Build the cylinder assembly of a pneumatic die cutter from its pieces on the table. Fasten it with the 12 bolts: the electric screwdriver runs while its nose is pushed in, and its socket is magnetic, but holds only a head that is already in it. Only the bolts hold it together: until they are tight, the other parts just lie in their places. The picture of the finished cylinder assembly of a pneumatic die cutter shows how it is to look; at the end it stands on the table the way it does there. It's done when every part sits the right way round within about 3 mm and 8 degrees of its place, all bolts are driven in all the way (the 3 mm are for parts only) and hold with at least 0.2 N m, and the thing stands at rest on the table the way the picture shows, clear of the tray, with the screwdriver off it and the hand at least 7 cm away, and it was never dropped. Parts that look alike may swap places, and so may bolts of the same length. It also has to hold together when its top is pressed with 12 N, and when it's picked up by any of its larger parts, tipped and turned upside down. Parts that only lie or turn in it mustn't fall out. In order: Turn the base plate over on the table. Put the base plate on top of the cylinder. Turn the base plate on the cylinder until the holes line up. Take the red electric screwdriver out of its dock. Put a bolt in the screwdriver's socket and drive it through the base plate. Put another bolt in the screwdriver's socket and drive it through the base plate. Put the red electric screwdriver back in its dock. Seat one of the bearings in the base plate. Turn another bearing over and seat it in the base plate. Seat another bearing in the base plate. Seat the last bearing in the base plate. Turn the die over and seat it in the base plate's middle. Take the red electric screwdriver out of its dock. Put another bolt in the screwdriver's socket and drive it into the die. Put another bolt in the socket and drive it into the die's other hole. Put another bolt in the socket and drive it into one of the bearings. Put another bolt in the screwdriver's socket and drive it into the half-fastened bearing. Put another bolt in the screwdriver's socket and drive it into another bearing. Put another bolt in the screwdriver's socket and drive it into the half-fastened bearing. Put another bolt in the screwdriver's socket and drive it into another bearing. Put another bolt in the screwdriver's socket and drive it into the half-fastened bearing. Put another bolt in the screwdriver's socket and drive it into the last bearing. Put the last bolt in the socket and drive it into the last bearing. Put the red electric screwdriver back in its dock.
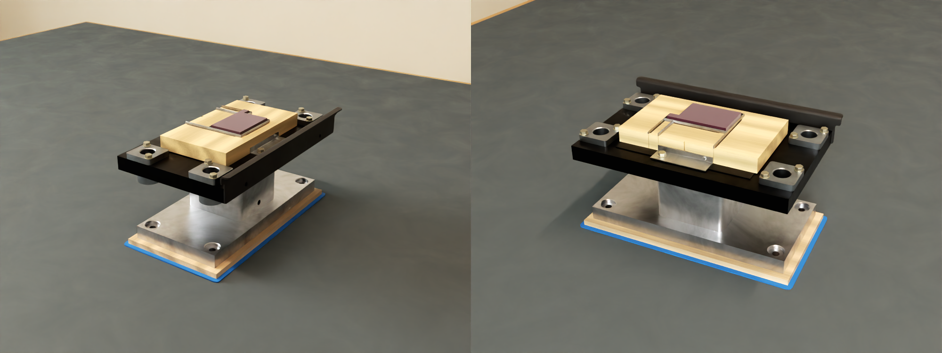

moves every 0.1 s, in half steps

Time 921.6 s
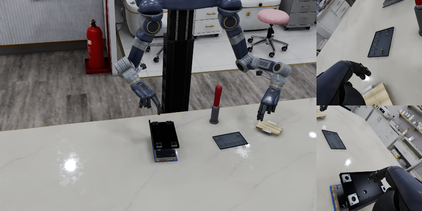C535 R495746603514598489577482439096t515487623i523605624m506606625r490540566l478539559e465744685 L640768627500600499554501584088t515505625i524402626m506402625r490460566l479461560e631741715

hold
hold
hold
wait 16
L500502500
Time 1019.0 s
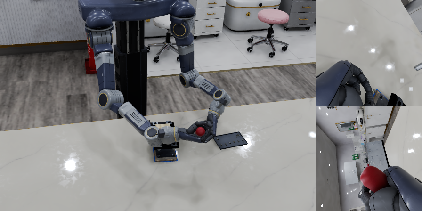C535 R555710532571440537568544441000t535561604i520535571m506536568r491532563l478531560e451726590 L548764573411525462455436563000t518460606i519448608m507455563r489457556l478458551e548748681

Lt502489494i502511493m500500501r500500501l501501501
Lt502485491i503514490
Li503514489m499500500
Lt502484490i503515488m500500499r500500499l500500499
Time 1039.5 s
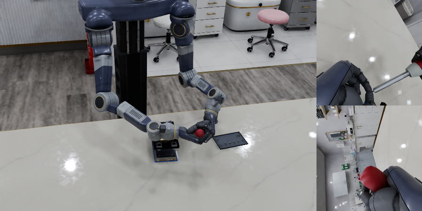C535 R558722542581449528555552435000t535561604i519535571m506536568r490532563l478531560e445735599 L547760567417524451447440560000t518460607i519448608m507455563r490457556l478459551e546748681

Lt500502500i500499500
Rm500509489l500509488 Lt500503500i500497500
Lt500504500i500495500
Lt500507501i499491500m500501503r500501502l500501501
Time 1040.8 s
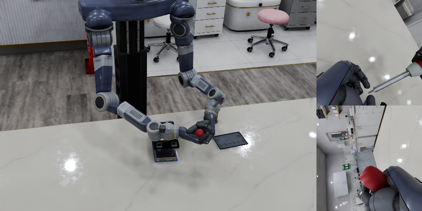C535 R558722542581449528556552435000t535561604i520535571m506536568r491532563l478531560e445735599 L547760567417525451447440560006t518468607i518438608m506457574r490459565l478461560e546748681

R494484497499498501500 L499502507r500501501
R489480506493494504500l500511487 L500504508500502497500
R483474523486492506500r499512492 L501506510497504494500
R476472544479486510500e462494490 L500504511490512487500
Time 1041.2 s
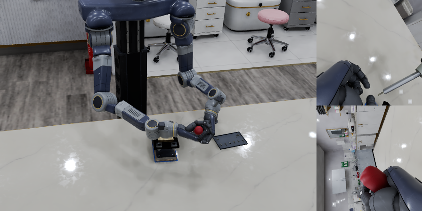C535 R556718544581452534557550434000t535561604i520535571m506536568r491532563l478531560e442734597 L547761569416526452447441561006t518468607i518438608m506457574r490460566l479461560e545748682

R469472562472482511500i503510485 L500498511484520479500
R464474572469478508500e455498497 L501490507482528473500
R463478579467474504500 L504486504480532469500
R455482582466468497500 L504484504477534466500
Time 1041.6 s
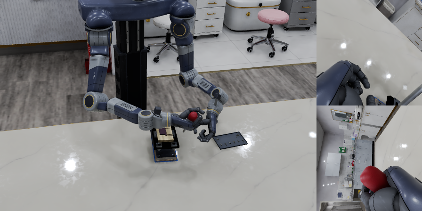C535 R549714559576466555564539434000t535561604i520535571m506536568r491532563l478531560e432734597 L547761571414537464451460577006t518468607i518438608m506457574r490460566l479461560e548748681

R446484585463464489500e477510514 L503482503475538463500
R442484580463462483500i502510485 L503480503475538463500
R445484575468462482500 L501480504475538463500
R448484569469462480500 L501482504475538463500
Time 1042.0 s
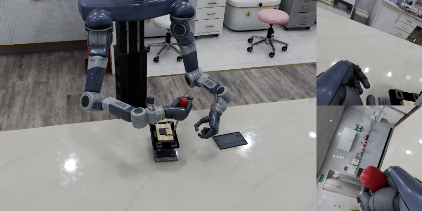C535 R537711577556477580583516447000t535561604i520535571m506536568r491532563l478531560e428736601 L548757572419555479468488594006t518468607i518438608m506457574r490460566l479461560e555746679

R449488571469464480500i501510484m500510489e497496497 L501482504473538462500e544482487
R455494562473468482500 L501480504473538462500
R463504548480474486500 L501480504475538463500
R474512531486482491500 L499482504475538463500
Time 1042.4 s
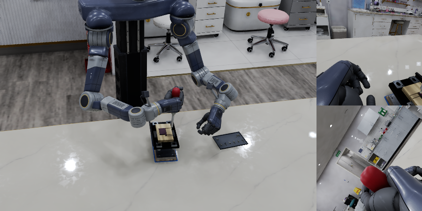C535 R527711590534488593594496465000t535561604i520535571m505536568r491532563l478531560e428737602 L549754573433573489497513599006t518468607i518438608m506457574r490460566l479461560e564742676

R487518518492490494500r498512491 L499482504475538463500
R496520510494494497500 L497482506475538463500
R499514504 L499484507476536465500
R500506503l499510487 L500484508476536465500
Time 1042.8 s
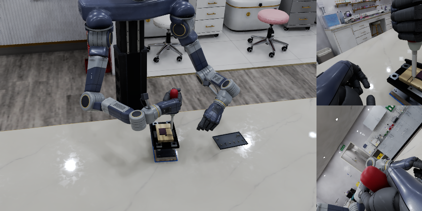C535 R525715593529491595595493471000t535561604i520535571m505536568r490532563l478531560e428737603 L550752573452587490530527591006t518468607i518438608m506457574r490460566l479461560e569739673

R500502503 L500484508476536465500
R499500501 L497486508477536466500
Rr499512492 L499486507479532467500
L497488506483526475500
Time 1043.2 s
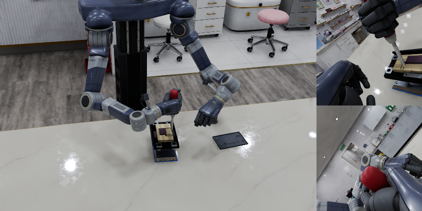C535 R525716593529491595595493471000t535561604i520535571m505536568r490532563l478531560e428737603 L551749575473595484560530574006t518468607i518438608m506457574r490460566l479461560e574737671

L499492504489518483500
L500496503493510490500
hold
hold
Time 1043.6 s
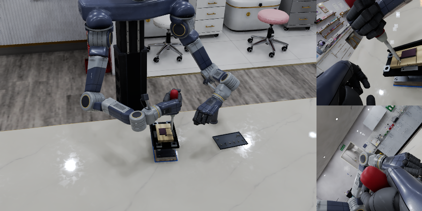C535 R525716593529491595595493471000t535561604i520535571m505536568r490532563l478531560e428737603 L552748575479596480569529567006t518468607i518438608m506457574r490460566l479461560e575736671

Rr500512491l500511487
hold
hold
hold
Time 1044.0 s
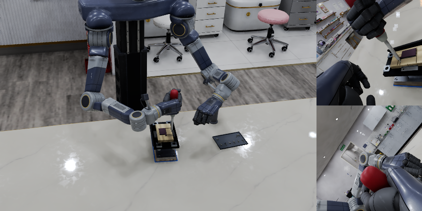C535 R525716593529491595595493471000t535561604i520535571m505536568r491532563l478531560e428737603 L552748575479596480569529567006t518468607i518438608m506457574r490460566l479461560e575736671

Rr499512492
hold
hold
hold
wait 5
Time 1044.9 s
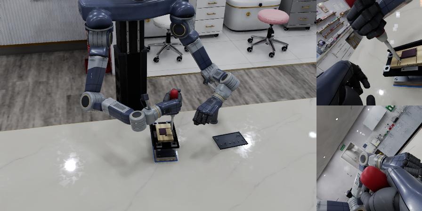C535 R525716593529491595595493471000t535561604i520535571m505536568r491532563l478531560e428737603 L552748575479596480569529567006t518468607i518438608m506457574r490460566l479461560e575736671

hold
hold
Rr498512491
hold
hold
hold
hold
hold
Rm500509489r499512492
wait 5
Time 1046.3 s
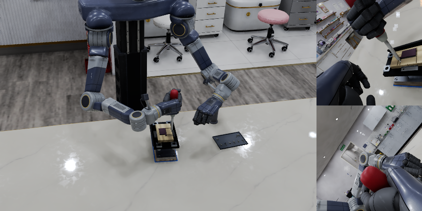C535 R525716593529491595595493471000t535561604i520535571m505536568r490532563l478531560e428737603 L552748575479596480569529567006t518468607i518438608m506457574r490460566l479461560e575736671

hold
hold
Rr500512491
Rm501509489
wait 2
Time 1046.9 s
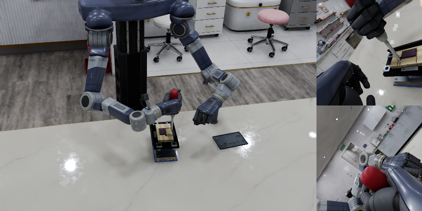C535 R525716593529491595595493471000t535561604i520535571m506536568r491532563l478531560e428737603 L552748575479596480569529567006t518468607i518438608m506457574r490460566l479461560e575736671

hold
Ri502510484
Rr499512492
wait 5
Rm500509489
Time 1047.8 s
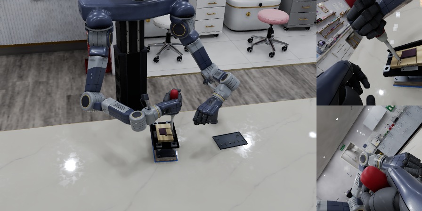C535 R525716593529491595595493471000t535561604i520535571m506536568r491532563l478531560e428737603 L552748575479596480569529567006t518468607i518438608m506457574r490460566l479461560e575736671

Rr498512491
hold
hold
hold
hold
Rr499512492
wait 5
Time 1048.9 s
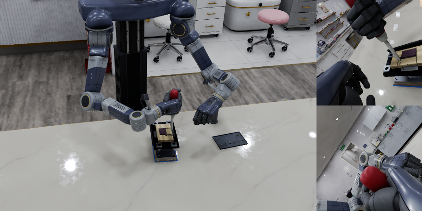C535 R525716593529491595595493471000t535561604i520535571m506536568r491532563l478531560e428737603 L552748575479596480569529567006t518468607i518438608m506457574r490460566l479461560e575736671

hold
Ri501510484
hold
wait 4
Ri502510484
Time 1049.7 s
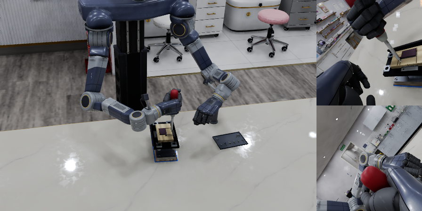C535 R525716593529491595595493471000t535562604i519535571m506536568r491532563l478531560e428737603 L552748575479596480569529567006t518468607i518438608m506457574r490460566l479461560e575736671

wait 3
Rr500512491
hold
hold
R501500501
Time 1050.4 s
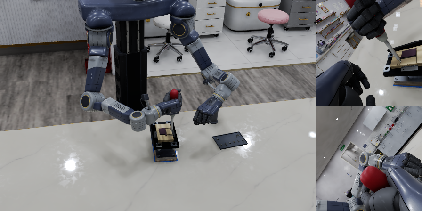C535 R525716593529491595595493471000t535561604i520535571m506536568r491532563l478531560e428737603 L552748575479596480569529567006t518468607i518438608m506457574r490460566l479461560e575736671

R504506501
R506508503
R506510503r499512492
R506510503
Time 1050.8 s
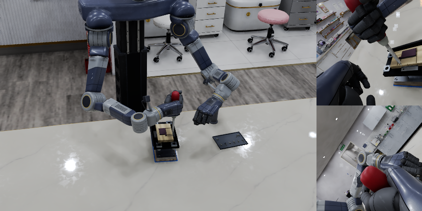C535 R527718593529491595595493471000t535561604i520535571m506536568r491532563l478531560e429737602 L552748575479596480569529567006t518468607i518438608m506457574r490460566l479461560e575736671

R506512503l499510488
R504510504497502500500
R503508503
Rm500509489r498512491
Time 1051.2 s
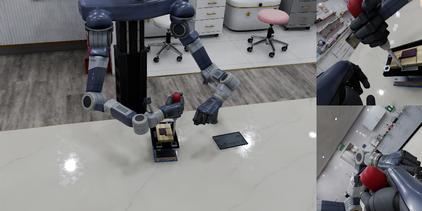C535 R528721593529491595595492470000t535561604i520535571m505536568r491532563l478531560e430738603 L552748575479596480569529567006t518468607i518438608m506457574r490460566l479461560e575736671

R500500503
hold
hold
Rl500510487
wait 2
Rr499512492
hold
